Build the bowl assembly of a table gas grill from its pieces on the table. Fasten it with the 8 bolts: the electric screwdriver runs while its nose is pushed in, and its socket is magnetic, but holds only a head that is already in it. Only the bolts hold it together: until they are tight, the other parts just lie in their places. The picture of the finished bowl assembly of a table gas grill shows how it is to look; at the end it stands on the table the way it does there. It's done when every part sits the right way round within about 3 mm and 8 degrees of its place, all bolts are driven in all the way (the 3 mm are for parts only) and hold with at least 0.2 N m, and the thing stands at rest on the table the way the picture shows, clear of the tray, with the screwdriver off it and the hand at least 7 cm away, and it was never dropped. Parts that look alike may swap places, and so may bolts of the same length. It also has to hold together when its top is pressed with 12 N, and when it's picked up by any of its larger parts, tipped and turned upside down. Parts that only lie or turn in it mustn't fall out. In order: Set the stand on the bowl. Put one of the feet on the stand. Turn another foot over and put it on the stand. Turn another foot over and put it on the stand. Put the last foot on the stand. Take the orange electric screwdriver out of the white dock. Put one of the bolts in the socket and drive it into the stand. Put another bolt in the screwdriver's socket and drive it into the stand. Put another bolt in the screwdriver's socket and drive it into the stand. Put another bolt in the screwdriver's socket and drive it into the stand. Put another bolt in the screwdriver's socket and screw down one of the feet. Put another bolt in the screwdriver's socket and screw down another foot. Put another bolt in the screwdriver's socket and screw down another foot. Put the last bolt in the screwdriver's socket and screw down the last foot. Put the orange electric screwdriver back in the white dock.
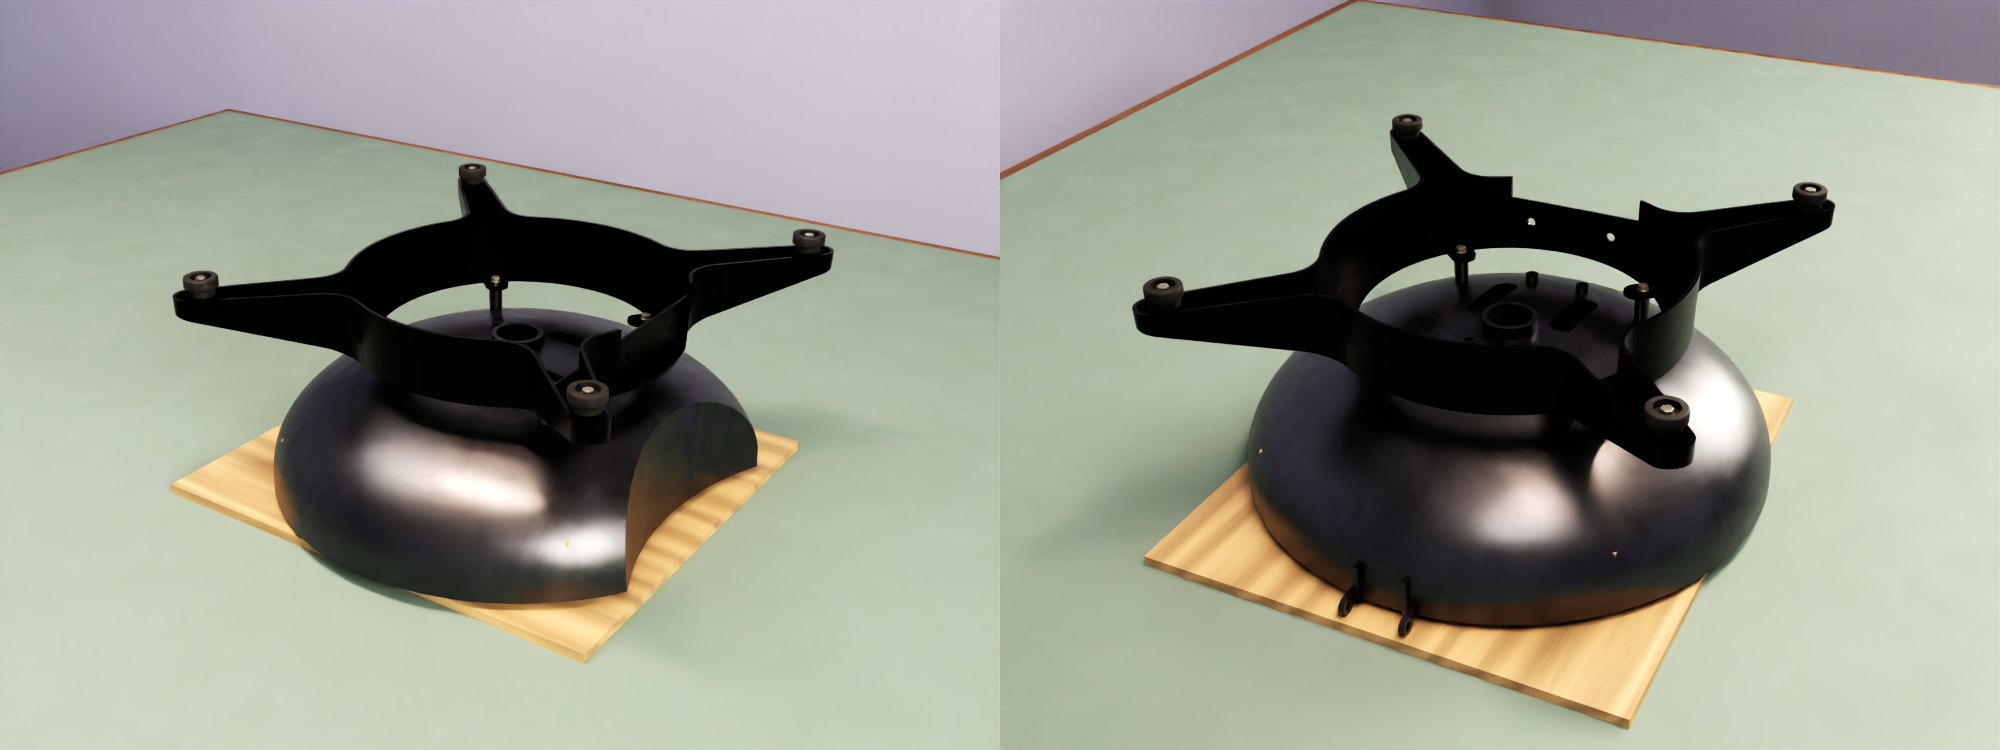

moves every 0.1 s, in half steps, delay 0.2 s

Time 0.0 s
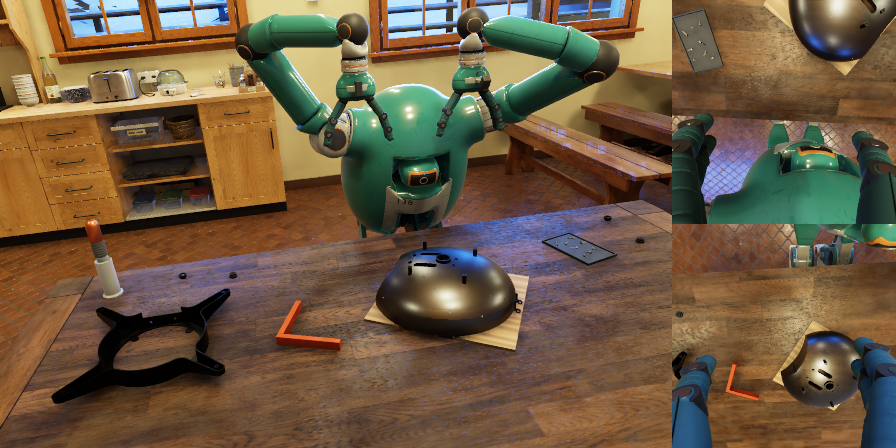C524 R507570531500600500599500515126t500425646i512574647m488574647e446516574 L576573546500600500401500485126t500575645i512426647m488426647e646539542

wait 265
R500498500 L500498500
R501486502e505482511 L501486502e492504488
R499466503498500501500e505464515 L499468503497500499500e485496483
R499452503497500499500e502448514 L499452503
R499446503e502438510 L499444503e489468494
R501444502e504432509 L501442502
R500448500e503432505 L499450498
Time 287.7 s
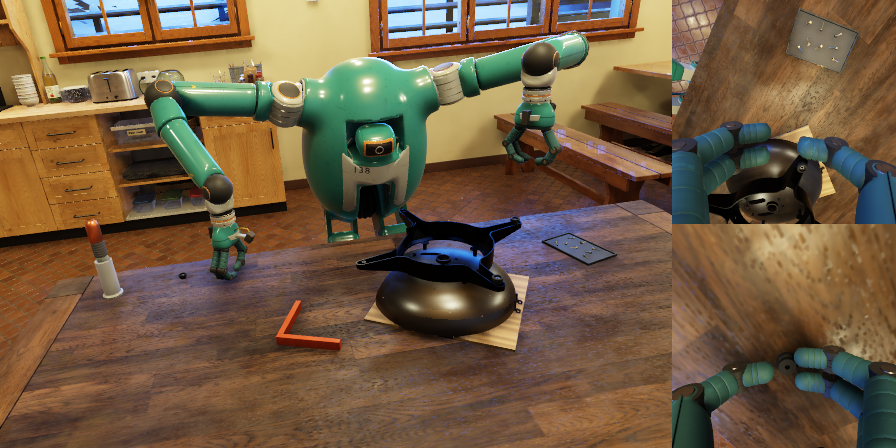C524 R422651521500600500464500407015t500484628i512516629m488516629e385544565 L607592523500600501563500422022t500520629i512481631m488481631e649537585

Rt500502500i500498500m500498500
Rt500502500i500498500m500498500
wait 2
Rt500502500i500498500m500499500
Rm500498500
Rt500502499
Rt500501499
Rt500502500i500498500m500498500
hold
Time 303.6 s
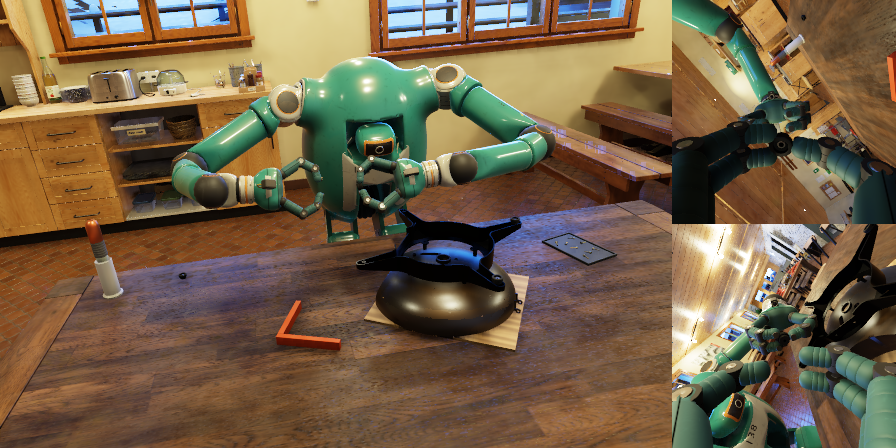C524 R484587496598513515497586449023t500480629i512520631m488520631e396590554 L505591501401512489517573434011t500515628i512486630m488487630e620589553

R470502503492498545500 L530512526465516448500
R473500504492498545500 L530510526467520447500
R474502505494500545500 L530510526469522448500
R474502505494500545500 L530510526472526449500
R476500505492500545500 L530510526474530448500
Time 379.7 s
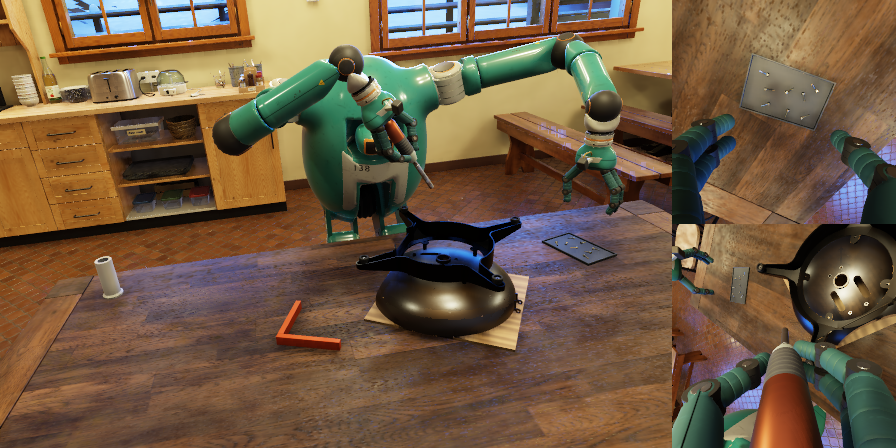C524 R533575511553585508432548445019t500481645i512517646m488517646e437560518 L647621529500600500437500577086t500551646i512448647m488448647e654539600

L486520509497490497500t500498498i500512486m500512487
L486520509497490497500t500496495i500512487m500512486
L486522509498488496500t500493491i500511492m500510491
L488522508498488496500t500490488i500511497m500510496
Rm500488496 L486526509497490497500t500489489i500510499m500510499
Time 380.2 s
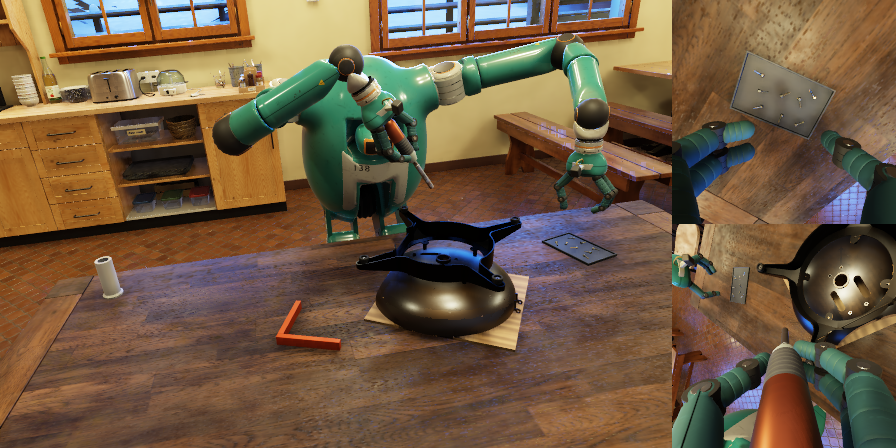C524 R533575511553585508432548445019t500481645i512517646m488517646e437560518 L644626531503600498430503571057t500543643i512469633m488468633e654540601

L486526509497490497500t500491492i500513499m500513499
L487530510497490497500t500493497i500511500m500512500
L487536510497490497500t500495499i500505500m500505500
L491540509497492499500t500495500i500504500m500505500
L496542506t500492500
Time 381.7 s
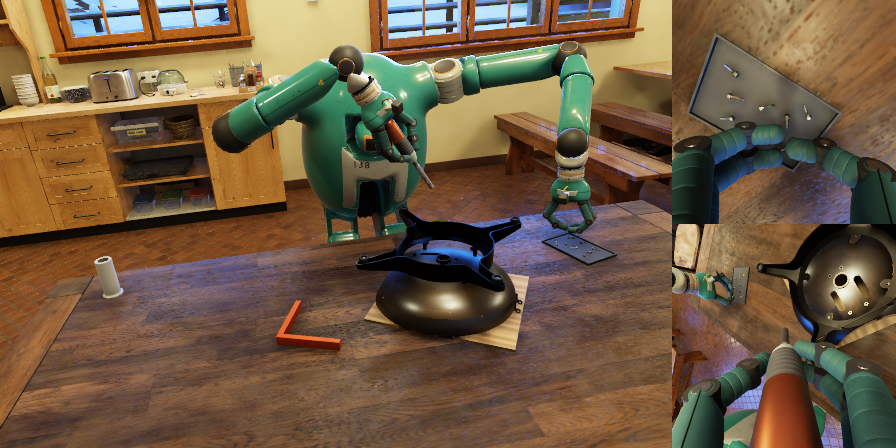C524 R533575511553585508432548445019t500481645i512517646m488517646e437559519 L640643534506600495422508562004t500512628i512490629m488490629e654544597

Rt500515494
Ri500489496
hold
L500504500
L500508500
L500510500
Ri500490496 L500510500
L500512500
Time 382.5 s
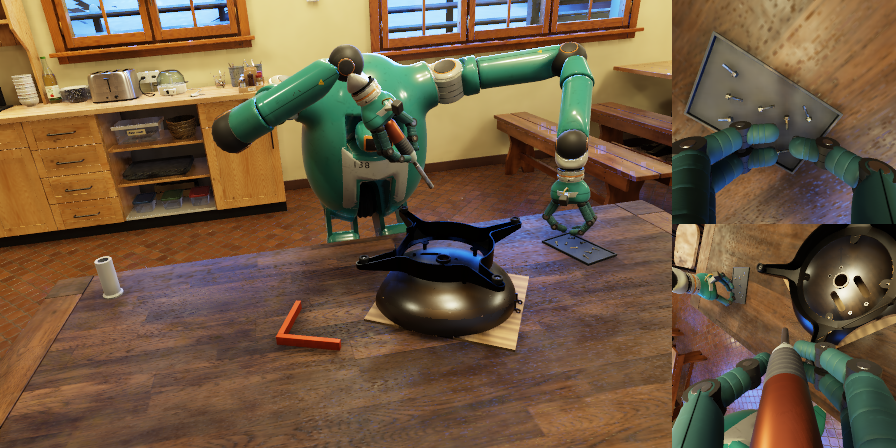C524 R533575511553585508432548445019t500481645i512517646m488517646e437559519 L639644534506600495421508561008t500513629i512488630m488487630e654545596

L500512500
L500512500
L500510500
L500510500
L500510500
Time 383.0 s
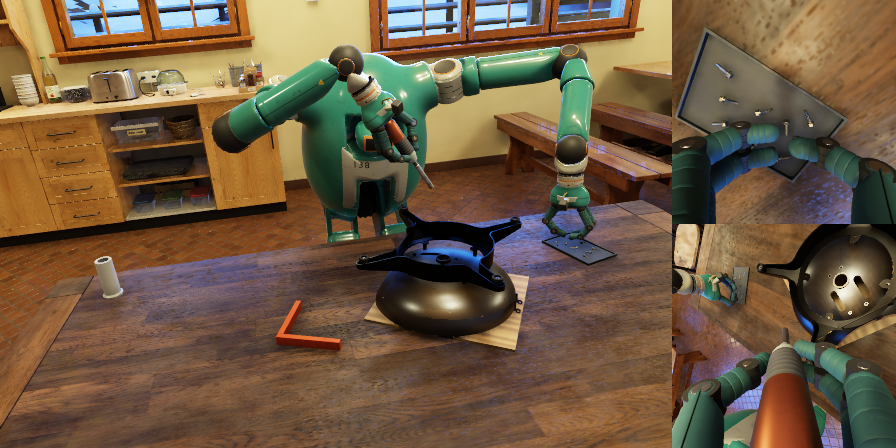C524 R533575511553585508432548445019t500481645i512517646m488517646e437559519 L640648534506600495421508561008t500513629i512488630m488487630e654546595

L500510500
L500510500
L500510500
L500508500
L499506503
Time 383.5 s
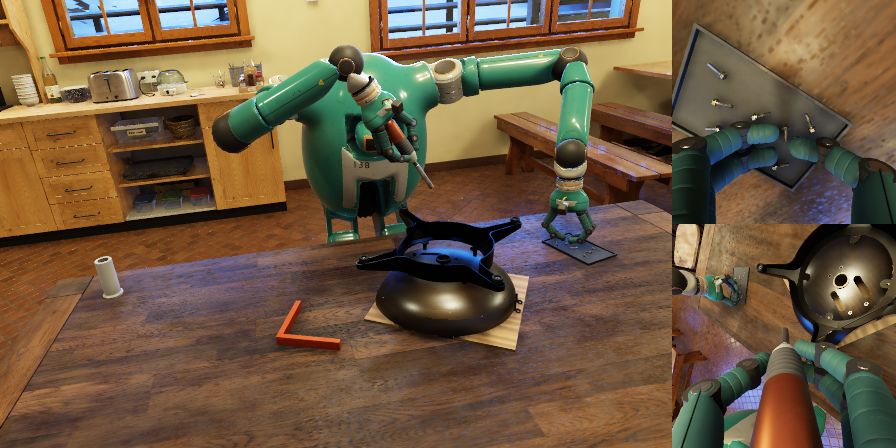C524 R533575511553585508432548445019t500481645i512517646m488517646e437559519 L639650534506600495421508561008t500513629i512488630m488487630e654547594

L499506503
L500506500
L500506500
L500500500
Lt500501501
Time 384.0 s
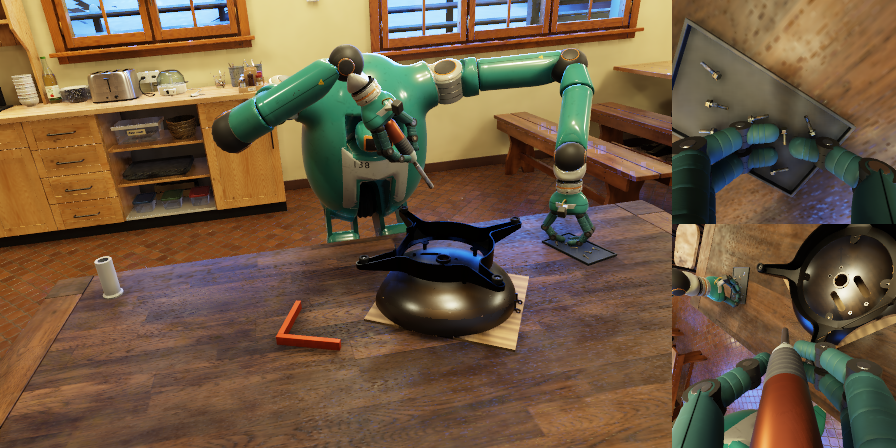C524 R533575511553585508432548445019t500481645i512517646m488517646e437559519 L639652534506600495421508561008t500513629i512488630m488487630e654548594

hold
Lt500501501
Lt500501501
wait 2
Lt500499500m500501500
Lt500498499i500502499m500502499
L501502497t500496498i500503499m500503499
Lt500496498i500504499m500503499
Lt500496499i500503499m500503499
Lt500497499i500503499m500503499
L498502501
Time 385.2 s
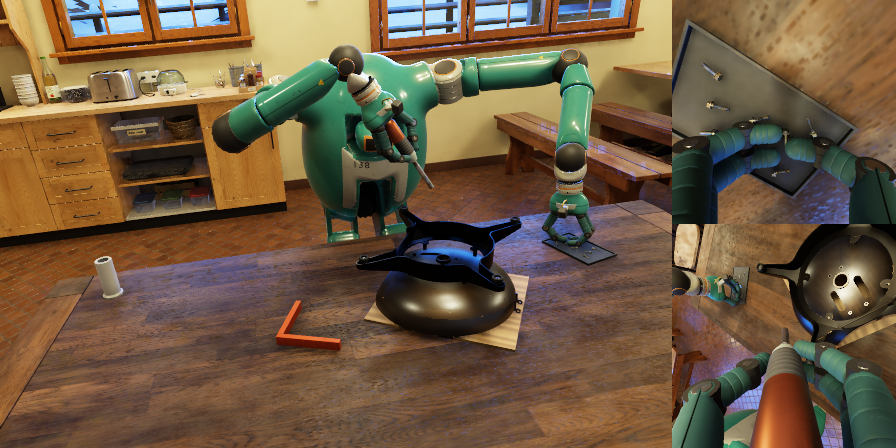C524 R533575511553585508432548445019t500481645i512517646m488517646e437559519 L640652534506600495421508561002t500509627i512491629m488490630e654549593

Lt500498499i500502499m500502499
L500502500t500498500i500502500m500502500
Lm500502500
L500502500i500502500
L500504500t500498500i500502500m500502500
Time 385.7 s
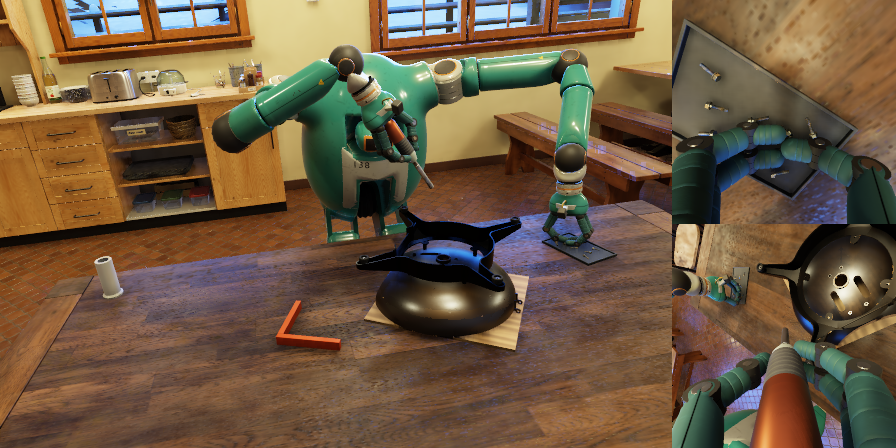C524 R533575511553585508432548445019t500481645i512517646m488517646e437559519 L639653534506600495421508561000t500506627i512493629m488493629e654549593

Lt500499500m500501500
Lt500500501i500500501m500500501
hold
hold
Li500501500
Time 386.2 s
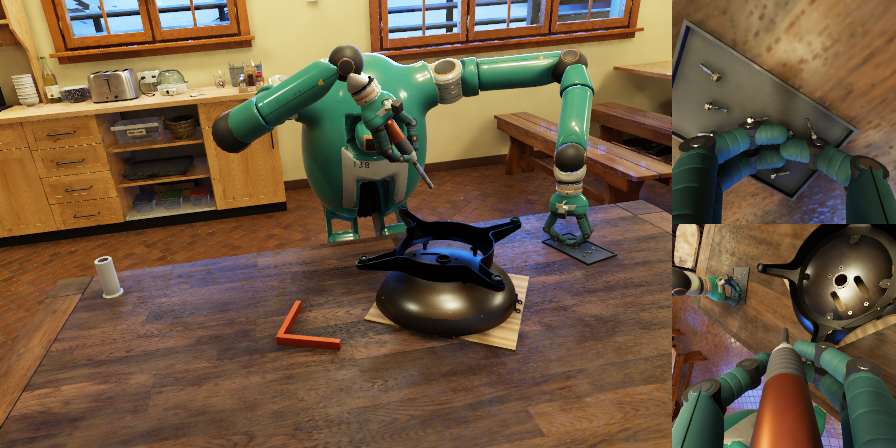C524 R533575511553585508432548445019t500481645i512517646m488517646e437559519 L639653534506600495421508561000t500505627i512494629m488495629e654549593

Le507532521
hold
Lt500499500m500501500
hold
hold
hold
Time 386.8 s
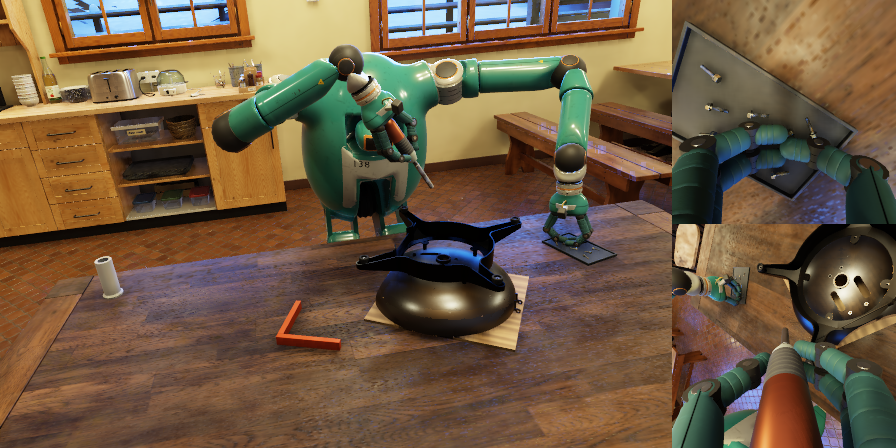C524 R533575511553585508432548445019t500481645i512517646m488517646e437559519 L639653533506600495421508561000t500506627i512495629m488495629e654553596

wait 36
Rt500520491i500485494m500485494
Rt500530485i500477490m500477490
Rt500531483i500476489m500475489
Rt500532482i500475488m500474488
Rt500531483
hold
hold
hold
Rt500529485i500478490m500477490
Rt500526488i500481492m500479492
Rt500523489i500482492m500481492
Rt500521490i500484493m500483493
Rt500520491i500485494m500484494
Rt500519492
Ri500486494
Rm500485494
Ri500487495
Rt500518493
Rm500486495
hold
hold
Rt500517493
Ri500488495
Rm500487495
hold
hold
hold
R502500499m500486495 L501492502
R504504500501500497500 L501474502
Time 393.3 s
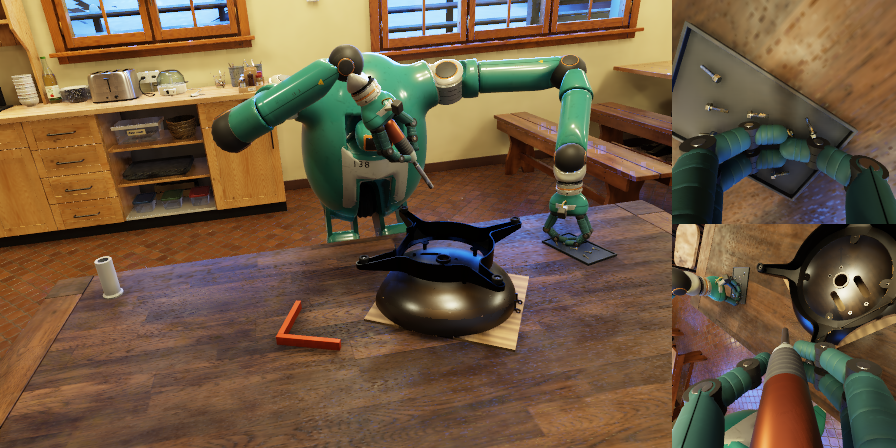C524 R533575511553585508432548445019t500481646i512517646m488517646e437559519 L639653534506600495421508561000t500505627i512495629m488495629e654553596

R510506502502500495500 L490452498500500504500
R512510503503500492500 L474438496499500512500
R515512504502502490500 L461434492498498519500
R517512503502502490500 L448442489499496527500
R517512503503500492500 L441448483499496531500
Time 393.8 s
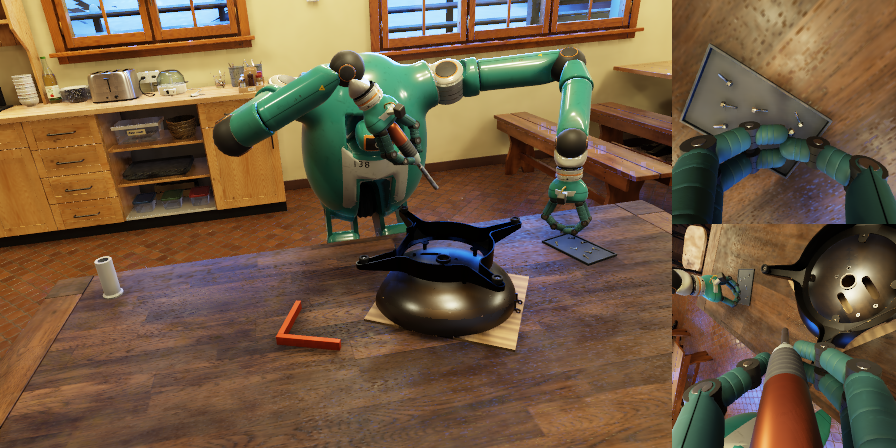C524 R536577511556582510434552446019t500481646i512517646m488517646e437561519 L636642533501600494421504561000t500505628i512495629m488495629e655548599

R517514503503500492500 L439452482497498532500
R517514503502502490500 L440454484497498532500i500501501
R515514504502502490500 L438454485499496531500
R515514504502500490500 L438454485500496533500
R516514506502500490500 L434456486500498533500t500498499i500501500m500501500
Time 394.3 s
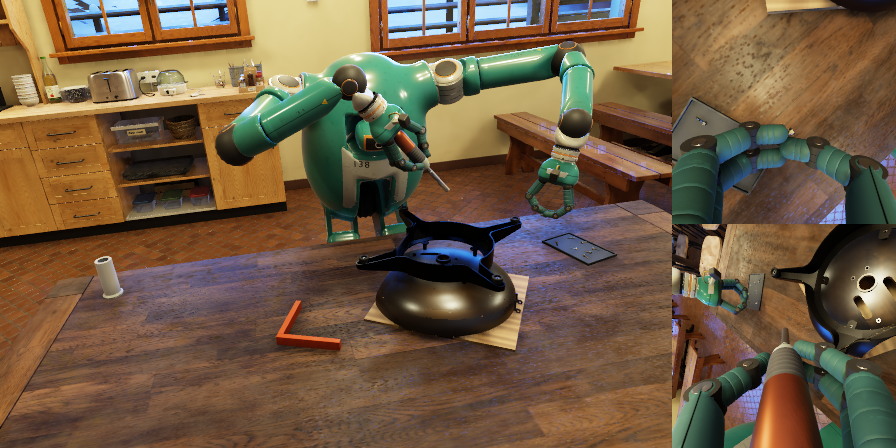C524 R541581512563577511438559448019t500481646i512517646m488517646e437567520 L619628529473596492421483559000t500505628i512495630m488495629e655545600

R518514505502500490500 L435456488500498533500
R517514503503500492500 L438454489499496531500
R517514503503500492500 L439456486499496531500
R518514505504502489500 L435458484500498533500e498502486
R515514504503502492500 L440470486501498530500
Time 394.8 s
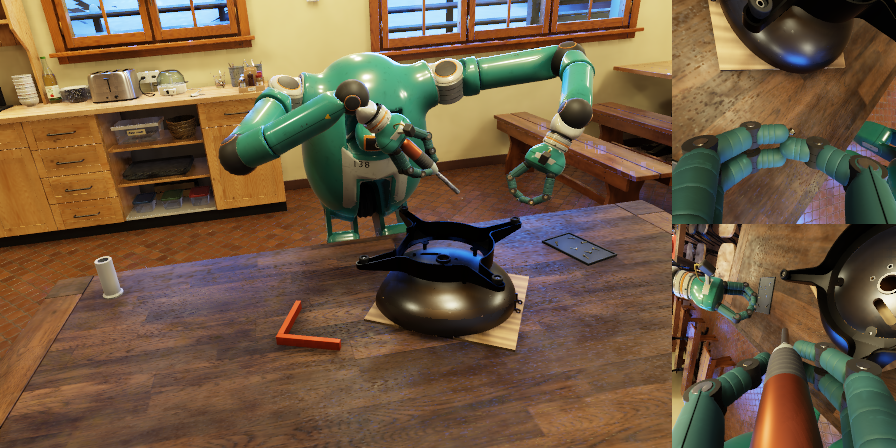C524 R546585514570571513443565449019t500481646i512517646m488517646e438573521 L601615525447584490427461556000t500505628i512495630m488495630e655545599

R512510503502500495500 L449482486500498524500
R510502502500500496500 L463490491499498518500
R505504502500500496500 L475498494499498512500
R503502501501500497500 L488500497
L495500498501500502500
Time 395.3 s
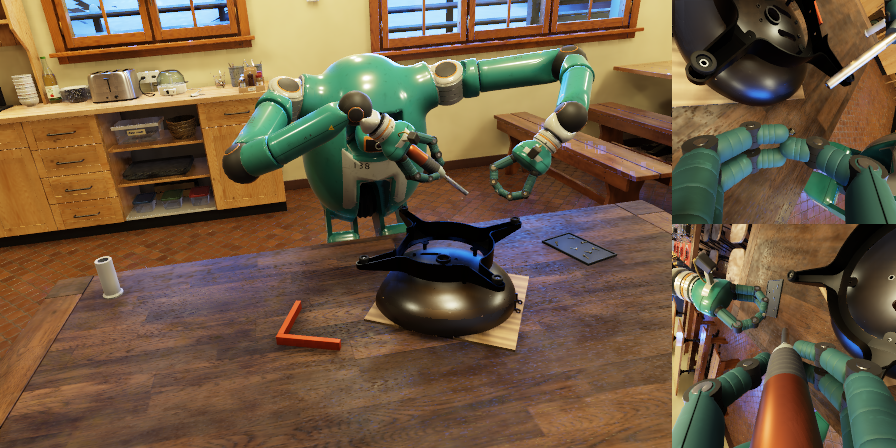C524 R549587514574566513447569451019t500481646i512517646m488517646e439578521 L587609522430570489437445555000t500505628i512495630m488495630e654547596

hold
hold
L501500502
hold
hold
B500500501
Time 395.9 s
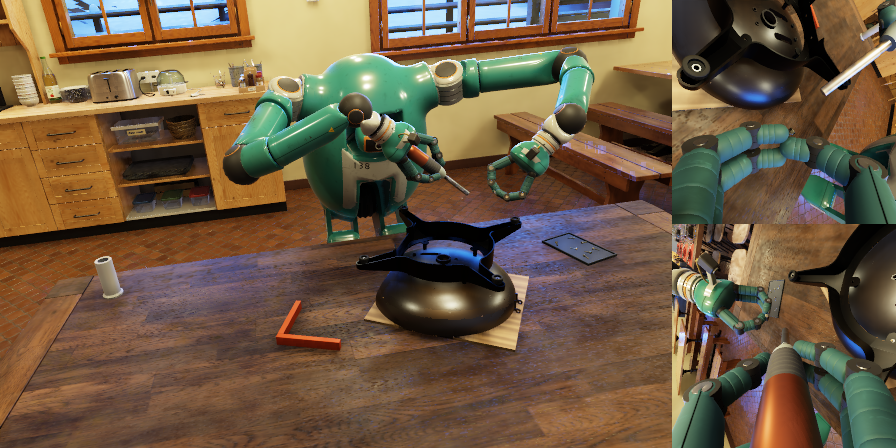C524 R550588515575565514448570451019t500481646i512517646m488517646e439579522 L586609521429569489438444555000t500505628i512495630m488495630e654548595

B505499509
B513498525
B523498543
B530498556
B533498561
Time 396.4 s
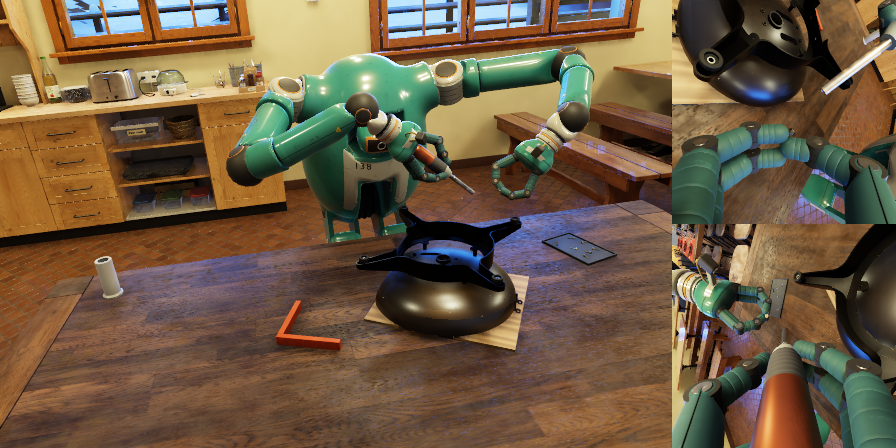C524 R554587513574565517450570449019t500481646i512517646m488517646e442579517 L591608522429569486435445552000t500505628i512495630m488495630e655548597

B531497558
Lm500502499 B526497548
B517498532
B507500514
hold
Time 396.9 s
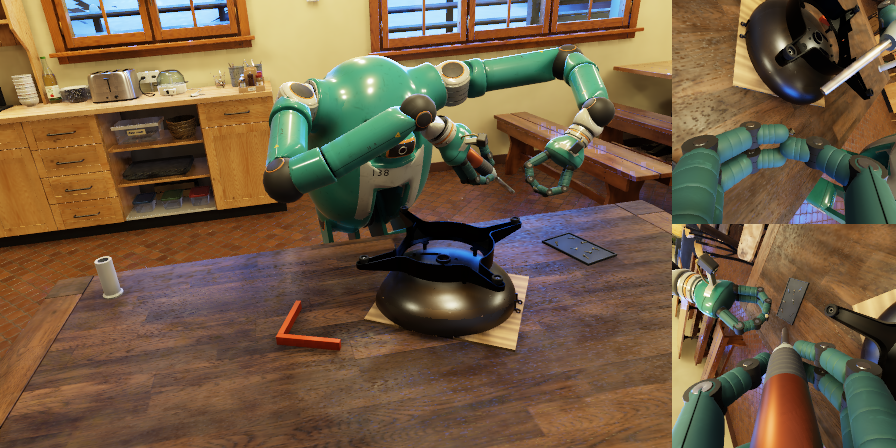C524 R578588507569565532461570440019t500481646i512517646m488517646e467579488 L612609523434569472426444538000t500505628i512495630m488495630e659548611

hold
hold
hold
hold
hold
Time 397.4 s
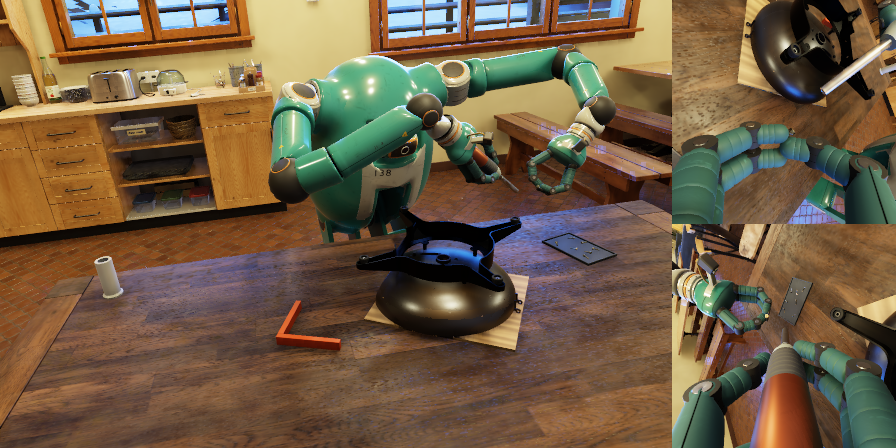C524 R579588508568565533462570439019t500481646i512517646m488517646e470579486 L613609524434569471425444537000t500505628i512495630m488496630e659548612

hold
hold
Ri500488496
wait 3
R503502501 L500504500
R511512504 L502516499
R519522509t500516493m500487495 L501530497
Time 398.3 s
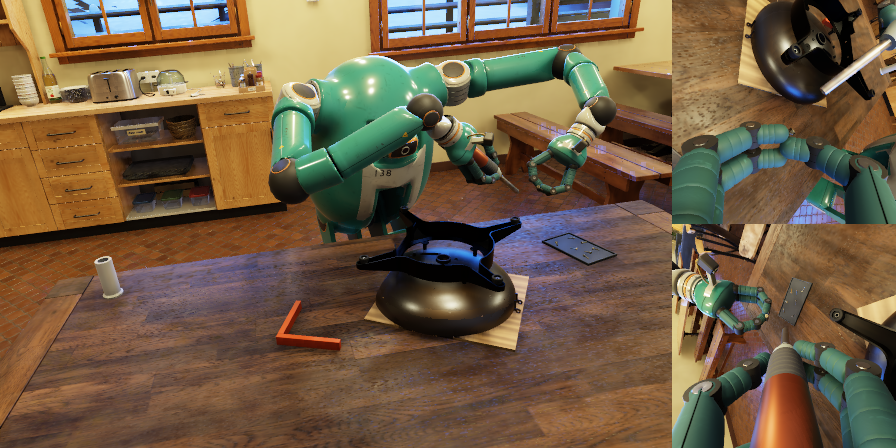C524 R579588507568565533462570439019t500481646i512517646m488517646e470579486 L613609524434569471425444537000t500505628i512495630m488496630e659548612

R528528513 L493540494
R529530515 L483542492
R523524511 L483532492
R514514507t500517493m500486495 L486518493
R506506504 L492508497
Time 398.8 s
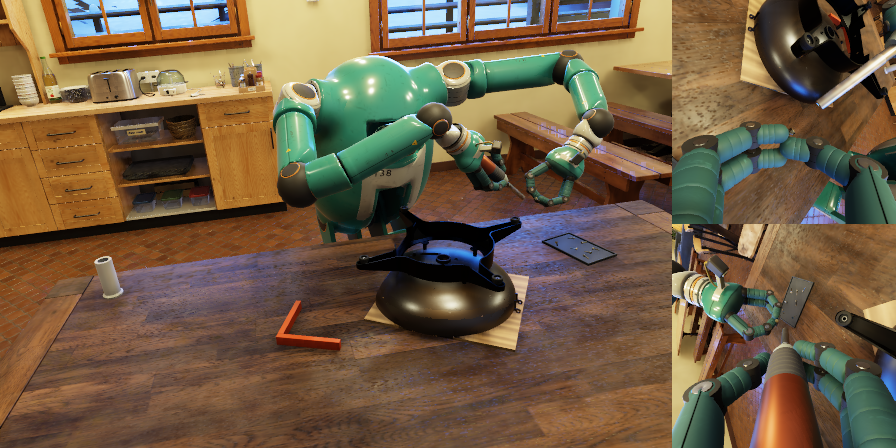C524 R585594510568565533462570439019t500481646i512517646m488517646e475582487 L611617522434569471426444537000t500505628i512495630m488496630e659552610

hold
hold
hold
Rt500516493
hold
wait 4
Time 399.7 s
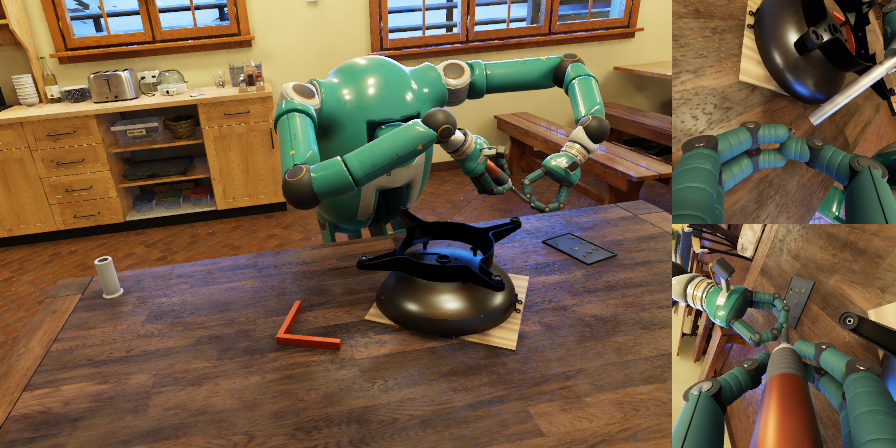C524 R587596511568565533462570440019t500481646i512517646m488517646e477583487 L609619522434569471425444537000t500505628i512495630m488496630e659553608

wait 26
R506502499
R512506501
R512506503
R510504502
R507502501
R504500500
hold
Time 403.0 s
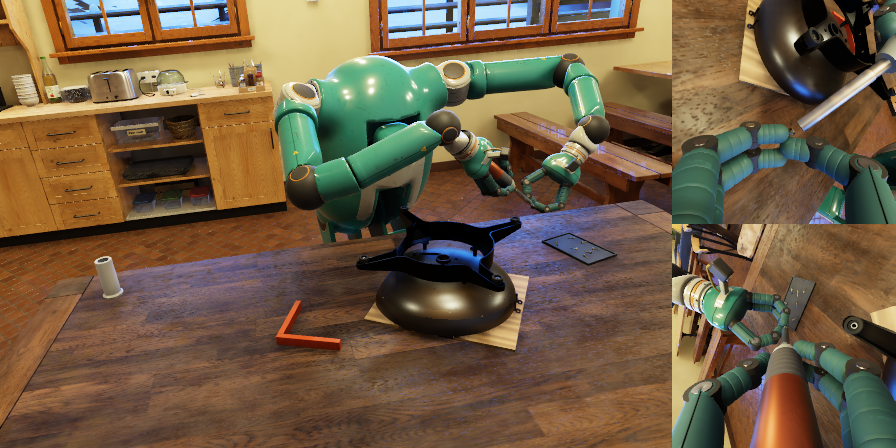C524 R589597511568565533462570440019t500481646i512517646m488517646e479584488 L609619522434569471425444537000t500505628i512495630m488496630e659553608

R500500500
hold
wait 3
R503502501
R503504503492492497500
R503504503477476489500
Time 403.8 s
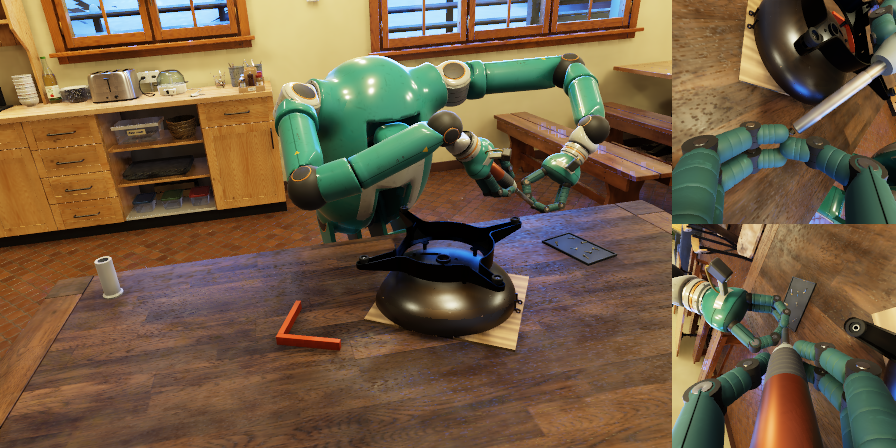C524 R590597511568565533462570439019t500481646i512517646m488517646e479584488 L609619522434569471425444537000t500505628i512495630m488496630e659553608

R503502501458458480500 Lt500498500
R500502500441442472500
R500500500430434468500 Li500502499
R500500500427430465500
R501500502427430465500
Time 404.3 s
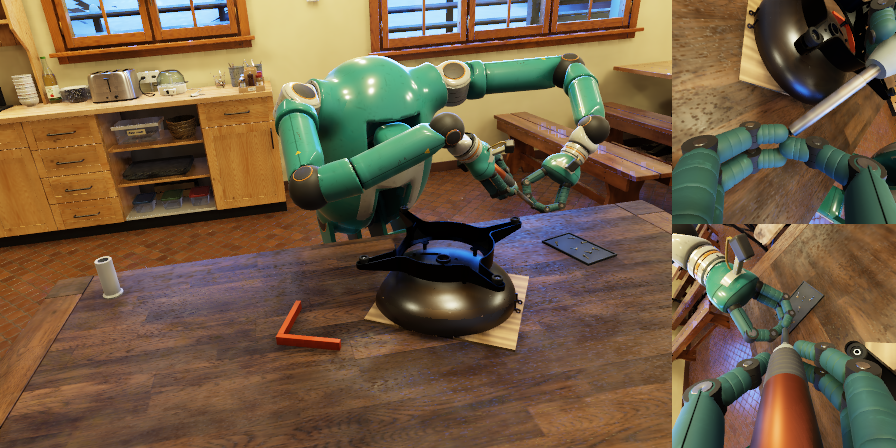C524 R590598512568565533492552415019t500481646i512517646m488517646e480584488 L610619522434569471425444537000t500505629i512495630m488495630e659553608

R501502502429432466500
R501502502430432468500e498490496
R501502502433436469500
R500500500450452477500
R497498499477476489500t500517493
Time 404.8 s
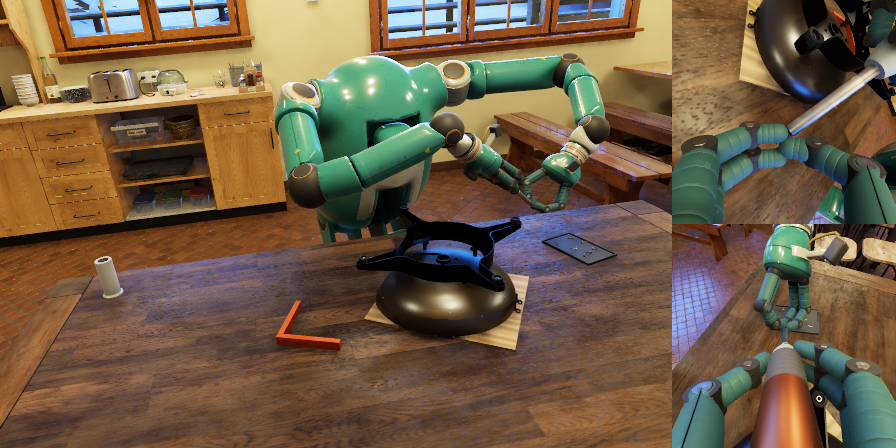C524 R590599512568566533556483419019t500481646i512517646m488517646e480582487 L610619522434569471425444537000t500505629i512495630m488495630e659553608

R497494497
R494490496
R494492496
hold
R498498501
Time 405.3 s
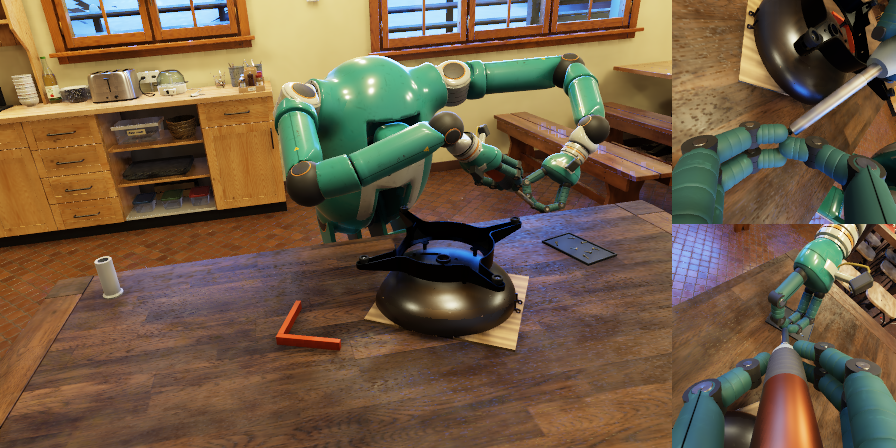C524 R590598511568566533569460439019t500481646i512517646m488517646e479581487 L609619522434569471425444537000t500505629i512495630m488495630e659553608

hold
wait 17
R503500501
R505504502
R507506501511510506500
R505504502526526512500
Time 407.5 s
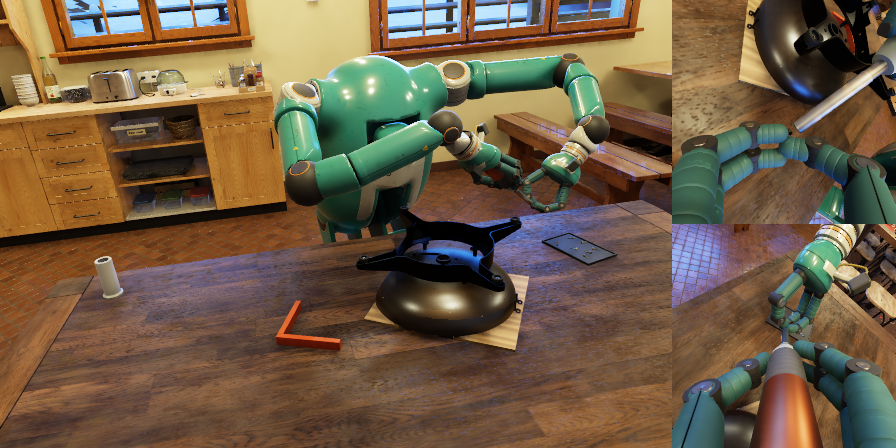C524 R589598511568566533568460439019t500481646i512517646m488517646e479581487 L609619522434569471425444537000t500505629i512495630m488495630e659553608

R502502504545544521500
R501500502562560529500
R501500502571570535500
R503500501574572536500t500516494e503500501
R503500501572570533500
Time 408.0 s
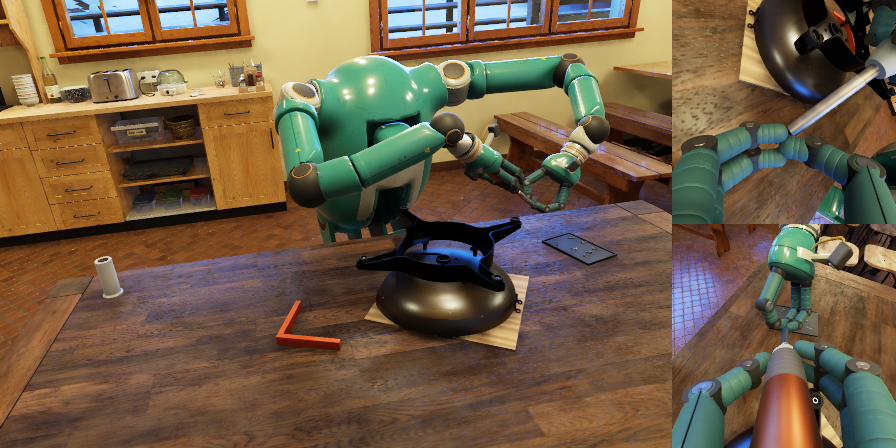C524 R590599512568566533549493413019t500481646i512517646m488517646e480583487 L610619522434569471425444537000t500504629i512495630m488495630e659553608

R503500501571568534500
R501502502568566533500m500487495
R503500501564564530500 Lt500498499
R501498502547544520500i500489496
R498496501519518509500
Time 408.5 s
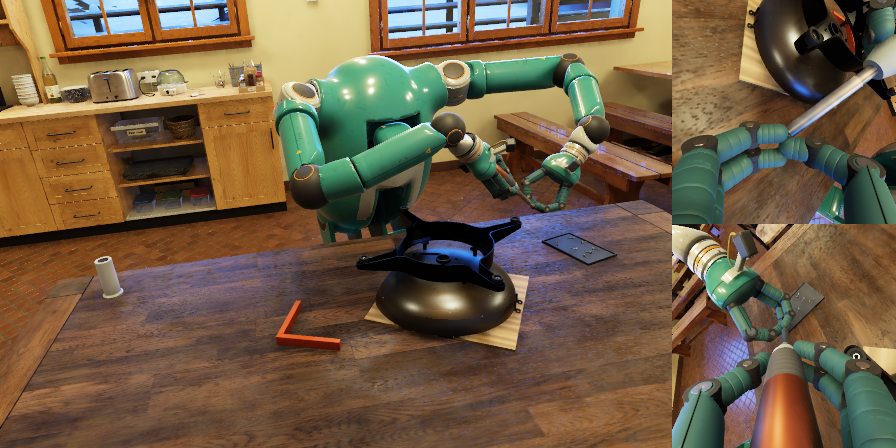C524 R591599512568566533482558420019t500481646i512517646m488517646e480584488 L610619522434569471425444537000t500504629i512495630m488495630e659553608

R497494499505504502500
R495490498t500515494
R495492498
hold
Lt500498498i500503499m500502499
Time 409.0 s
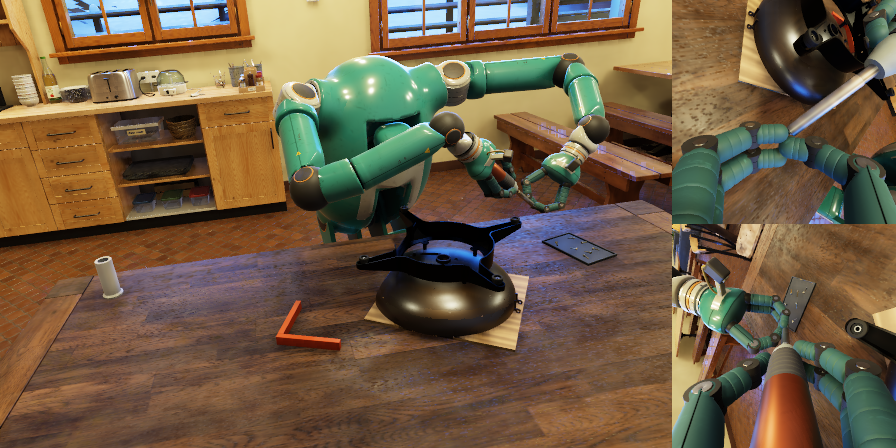C524 R590598511568566533462570440019t500481646i512517646m488517646e480585488 L609619522434569471426444537000t500504629i512495630m488495630e659553608

Lt500497498m500503499
hold
Lt500496497i500503498
Lt500496498
hold
hold
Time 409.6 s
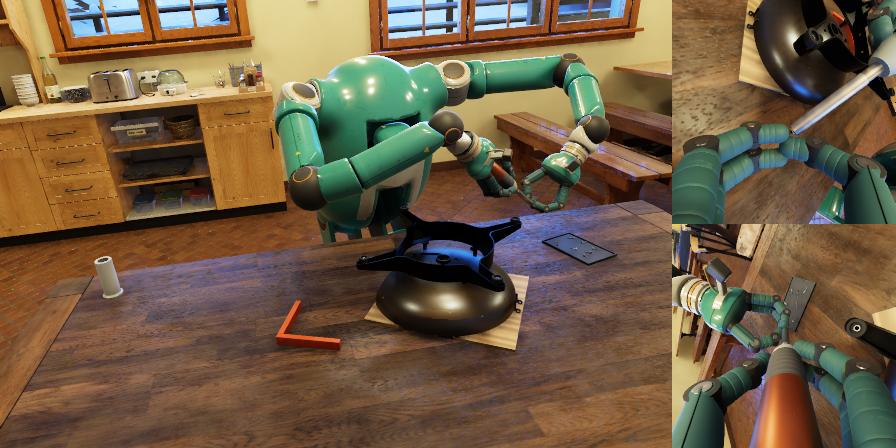C524 R590598511568566533462570440019t500481646i512517646m488517646e480584488 L609619522434569471425444537000t500505629i512496630m488496630e659553608

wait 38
Rt500516494i500488495m500486495
Rt500525488i500481492m500479491
Rt500531483i500476489m500474488
Ri500475488
Rt500532482m500473487
hold
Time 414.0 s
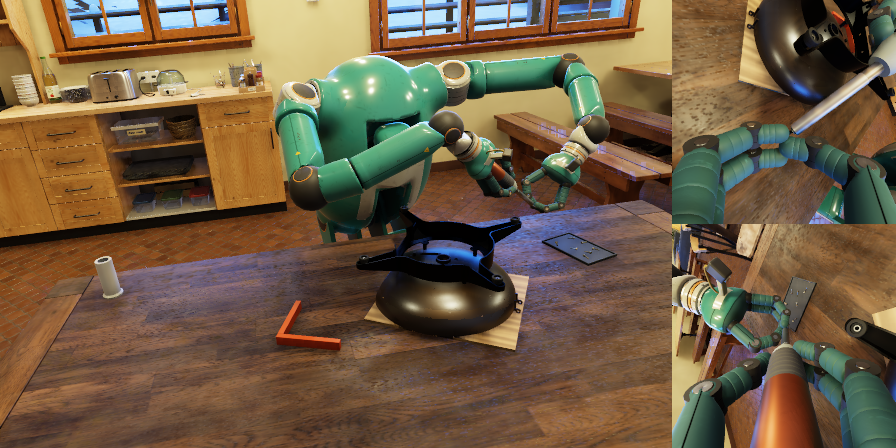C524 R590598511568565533462570440018t500482645i512516646m488517646e480584488 L609619522434569471425444537000t500505629i512496630m488496630e659553608

hold
hold
Rt500531483
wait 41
Rt500530484i500477489m500474488 Lt500497498
Rt500527487i500479491m500477490 Lt500500499i500500499m500499499
Rt500525488i500480492m500478491 Lt500505500i500495500m500494500
Rt500524489i500482492m500479491 Lt500508501i500492501m500492501
Rt500523490m500480492 Lt500509501i500492501m500493501
Rt500522490i500483493m500481492 Lt500505501
Lt500502500i500498500
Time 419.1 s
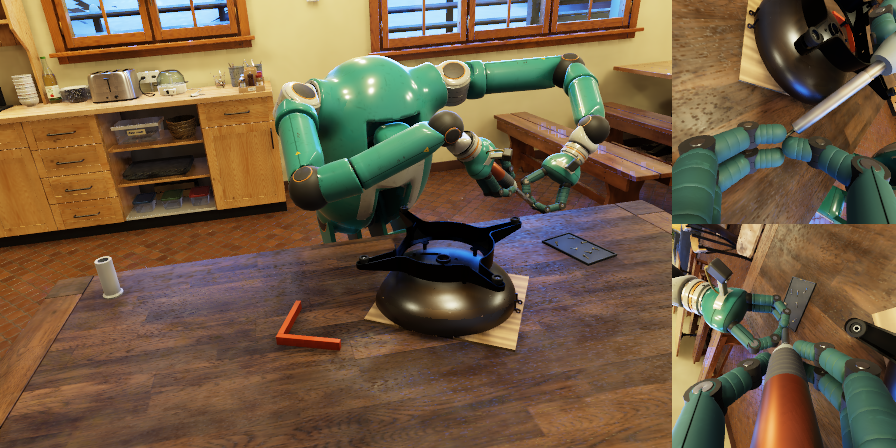C524 R590597511568565533462570440018t500482645i512516646m488517646e480584488 L610619522434569471425444537000t500509629i512492630m488492630e659553608

Rt500521491i500484494m500482493
R498498501 Lt500502500i500498500m500498500
R497496499
R495494498t500520491 L501498502m500498500
R486484493 L509494505
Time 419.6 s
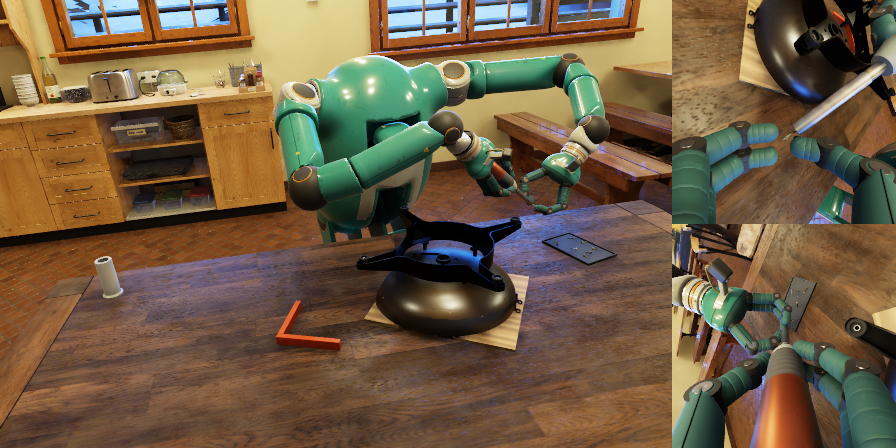C524 R590597511568565533462570440018t500481646i512517646m488517646e480584488 L609619522434569471425444537010t500514629i512487631m488487631e659553608

R474470488499500503500i500485494m500483493 L521490508
R459456479499500507500t500520492 L534484511503498497500
R450452472497502512500 L541482512508494494500
R447456467495504518500 L538486507516488488500
R447464465493504523500e479440483 L536494501523484483500
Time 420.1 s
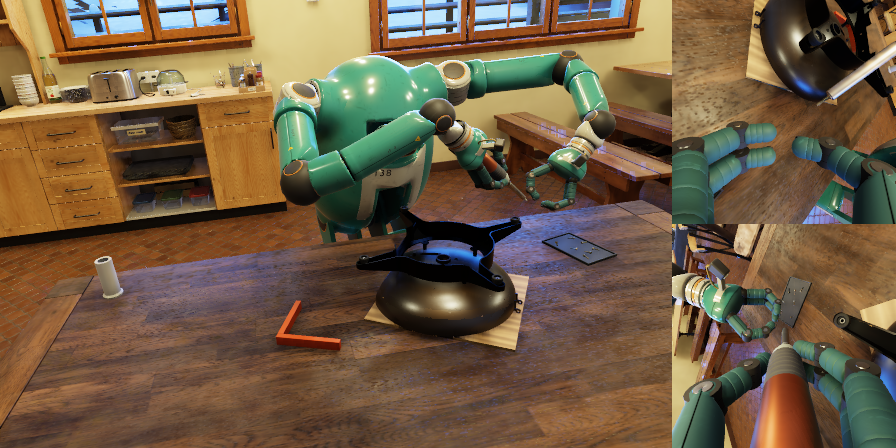C524 R583590508566568532459568439018t500481646i512517646m488517646e476581486 L615616524435571471424445535013t500515630i512486631m488486631e659552611

R447470465492504526500t500519492 L531500497526480479500
R447476465492504526500 L529506496528478478500t500499500i500501500m500501500
R447480467494504525500i500486494m500484494 L524506495527478477500
R449484466493504523500 L522508496524476476500
R448484469491504524500 L522508494524476476500e496486471
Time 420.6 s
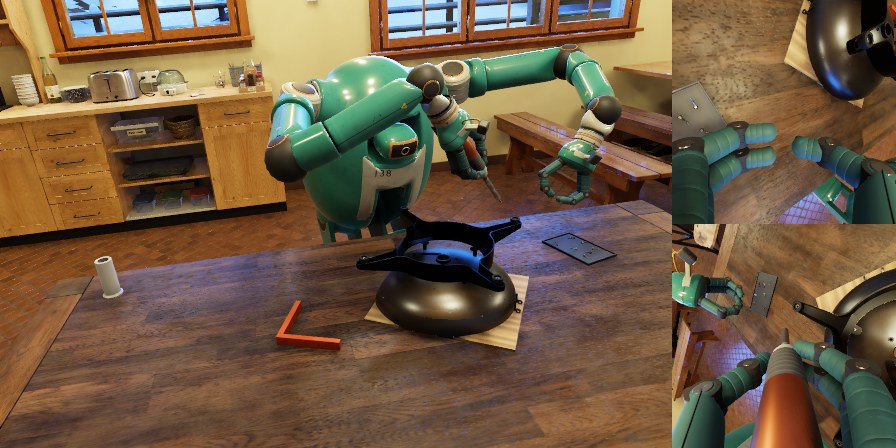C524 R568582498551582525444554437018t500481646i512517646m488517646e471566483 L624616524453586479412454510012t500515630i512486631m488486631e659547609

R448484469491506524500 L522508494522476477500
R448482469491506524500 L524510495520474476500
R448490469492506526500 L523520498520474476500
R449486466491506524500 L523518494517476475500
R449486466491506524500 L525522493515478475500i500501500
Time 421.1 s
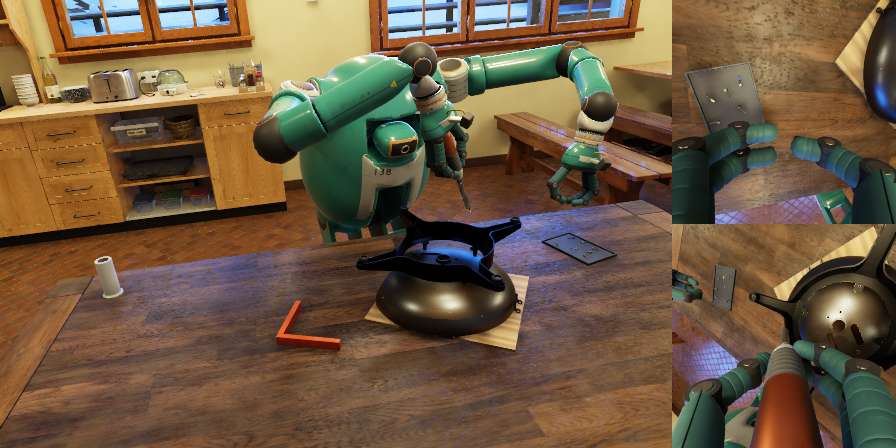C524 R554579490533593516431535437018t500481646i512517646m488517646e466556482 L631619523477597490405475481011t500514630i512486631m488486631e658545601

R451490470489504525500e486454502 L526530495511480477500t500499500m500501500
R453490471489504523500e480440505 L527536496509482481500
R452494472490506522500e479446507 L529546500506488489500
R450504472490506522500e477456508 L526550499504494494500
R453530475490504518500e475476507 L526556499e499518487
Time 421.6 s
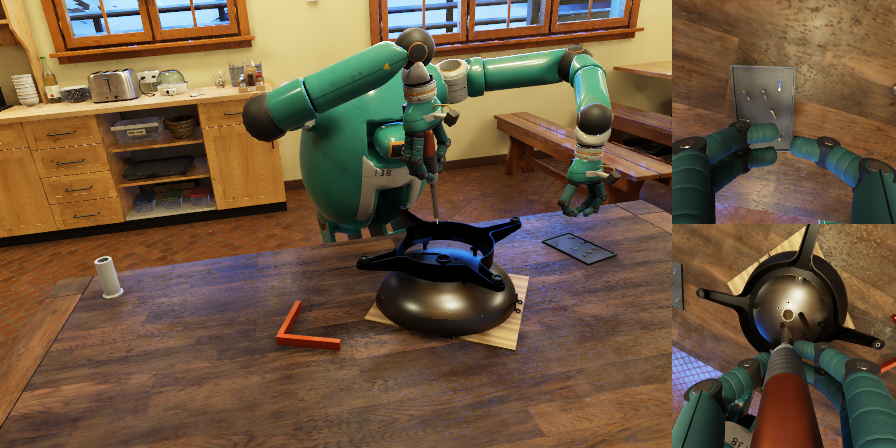C524 R540577481512599506422514438018t500481646i512516646m488517646e463545483 L639628522498600499408497461009t500514630i512487631m488487631e657547592

R460550481493504514500 L524556500
R474554488 L522542499499500498500
R487556495 L514538502
R492540497 L509524500
R495524498 L507514501
